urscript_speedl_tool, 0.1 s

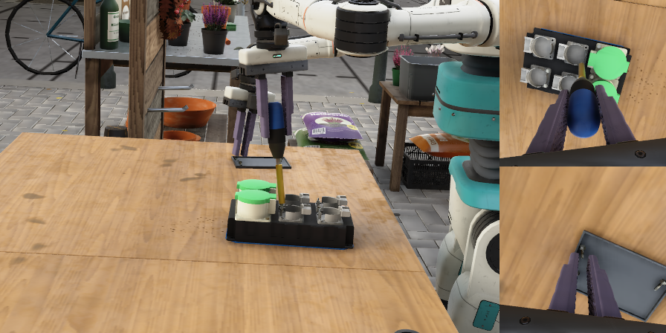R 8 572 2146, -11 99 -9, 91 14 38, 13. L 76 387 1633, 11 99 -4, -94 9 -32, 36. Base. Camera 1363, 2 27 96, 100 -6 0

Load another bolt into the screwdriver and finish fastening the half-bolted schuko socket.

speedl(in_tool([0.002, 0.007, 0.036, -0.01, -0.03, -0.21]), a=5) # right
rq_move(230) # right
speedl(in_tool([-0.004, 0.003, -0.001, 0.00, 0.00, 0.00]), a=5) # left
rq_move(203) # left
set_base([0.000, 0.000, 0.00])
